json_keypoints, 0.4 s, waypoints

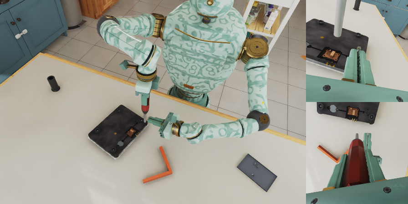R 544 -103 1055, 0 0 -100, -98 -18 0, 30. L 508 -88 871, -10 -96 -27, -99 10 3, 3. Base. Camera 1017 98 1671, -59 -21 -78, -39 92 4
{"right": {"points": [543.7, -102.8, 1175.0, 568.3, -98.5, 1055.1, 519.6, -107.3, 1055.0]}, "left": {"points": [520.1, 26.7, 902.7, 496.7, -87.2, 871.1, 519.1, -89.4, 870.4]}, "base": [0.0, 0.0, 0.000]}

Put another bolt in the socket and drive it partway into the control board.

{"right": {"points": [494.3, -52.1, 1185.2, 513.7, -48.5, 1065.2, 474.7, -55.5, 1065.2]}, "left": {"points": [510.7, 83.8, 885.9, 473.5, -30.2, 872.2, 498.3, -35.4, 871.9]}, "base": [0.0, 0.1, 0.000]}
